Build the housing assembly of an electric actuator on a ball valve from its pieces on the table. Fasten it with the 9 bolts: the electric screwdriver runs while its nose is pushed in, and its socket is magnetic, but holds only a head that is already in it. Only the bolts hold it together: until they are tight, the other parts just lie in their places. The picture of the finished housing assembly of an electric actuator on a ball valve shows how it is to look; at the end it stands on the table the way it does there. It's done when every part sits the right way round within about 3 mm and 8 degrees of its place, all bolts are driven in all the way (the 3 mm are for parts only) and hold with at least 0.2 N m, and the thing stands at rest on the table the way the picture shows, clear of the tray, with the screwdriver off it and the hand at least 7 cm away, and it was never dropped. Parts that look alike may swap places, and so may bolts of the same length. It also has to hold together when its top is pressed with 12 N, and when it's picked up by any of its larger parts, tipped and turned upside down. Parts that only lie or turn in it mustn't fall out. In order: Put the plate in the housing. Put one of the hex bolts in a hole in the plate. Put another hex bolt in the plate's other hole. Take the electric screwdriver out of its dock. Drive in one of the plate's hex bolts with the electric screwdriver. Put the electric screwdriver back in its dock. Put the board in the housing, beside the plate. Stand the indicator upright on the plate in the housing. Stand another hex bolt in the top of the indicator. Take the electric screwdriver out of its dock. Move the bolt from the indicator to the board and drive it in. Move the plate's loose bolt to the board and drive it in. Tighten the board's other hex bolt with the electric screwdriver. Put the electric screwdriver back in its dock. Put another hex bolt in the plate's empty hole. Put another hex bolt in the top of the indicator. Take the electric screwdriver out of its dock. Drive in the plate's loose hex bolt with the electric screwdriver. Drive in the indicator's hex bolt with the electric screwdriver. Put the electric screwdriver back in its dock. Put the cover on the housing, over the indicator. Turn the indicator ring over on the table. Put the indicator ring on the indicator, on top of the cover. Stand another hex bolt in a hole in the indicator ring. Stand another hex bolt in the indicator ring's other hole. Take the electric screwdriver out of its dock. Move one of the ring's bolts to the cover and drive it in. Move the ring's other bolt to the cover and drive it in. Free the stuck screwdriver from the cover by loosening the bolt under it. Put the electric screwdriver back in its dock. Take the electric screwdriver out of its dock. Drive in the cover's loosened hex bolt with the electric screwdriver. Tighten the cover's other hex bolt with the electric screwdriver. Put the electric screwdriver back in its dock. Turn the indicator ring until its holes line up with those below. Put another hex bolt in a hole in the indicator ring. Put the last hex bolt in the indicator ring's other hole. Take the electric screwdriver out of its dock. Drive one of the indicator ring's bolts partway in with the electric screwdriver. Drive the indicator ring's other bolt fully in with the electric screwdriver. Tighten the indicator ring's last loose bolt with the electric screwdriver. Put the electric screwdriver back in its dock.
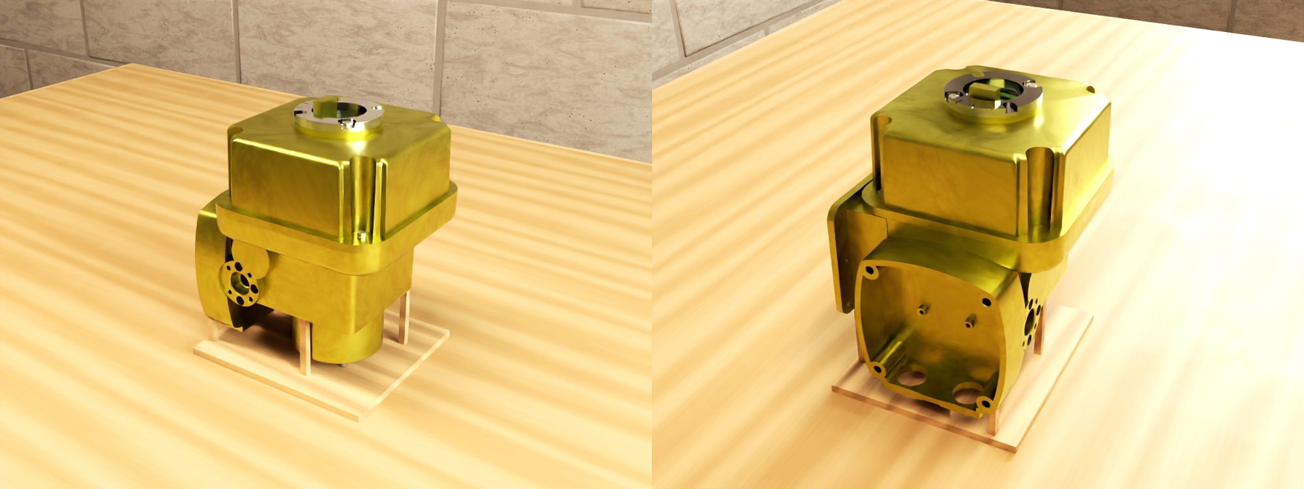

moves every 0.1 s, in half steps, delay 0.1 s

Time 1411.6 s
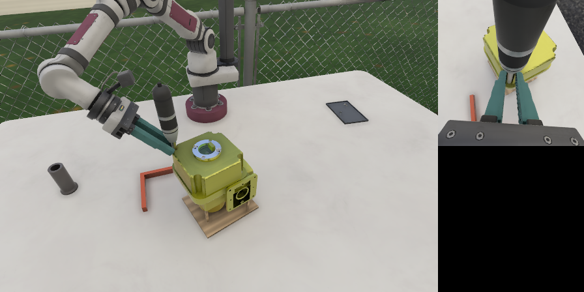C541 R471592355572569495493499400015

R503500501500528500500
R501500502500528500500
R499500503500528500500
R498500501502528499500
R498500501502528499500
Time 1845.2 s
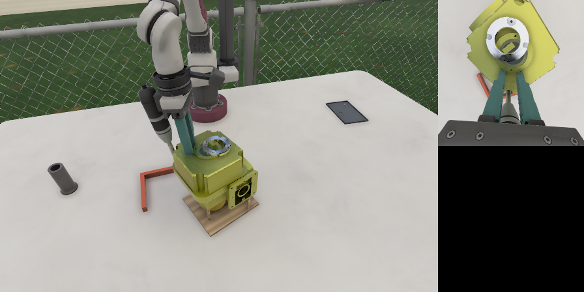C541 R481591354508600499484500401019

R514518501496500472500
hold
R514518501498498471500
hold
hold
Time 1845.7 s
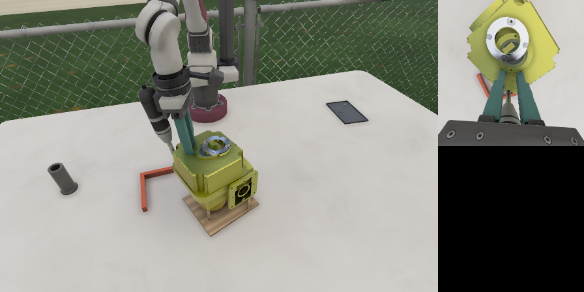C541 R481591354509600499484500401019

R515518503497500474500
hold
hold
hold
hold
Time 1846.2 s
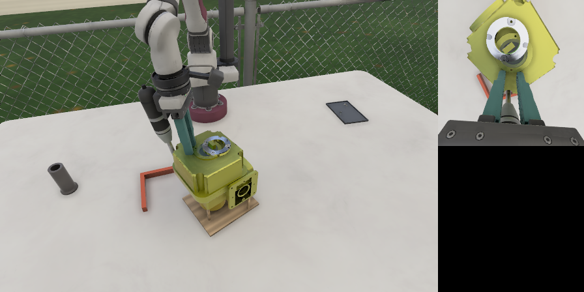C541 R481591354509600498484500401019

hold
hold
hold
hold
hold
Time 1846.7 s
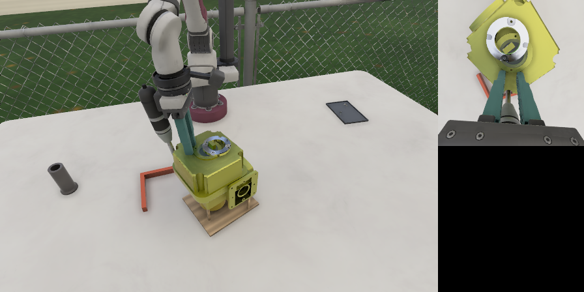C541 R481591354509600498484500401019

hold
hold
hold
hold
hold
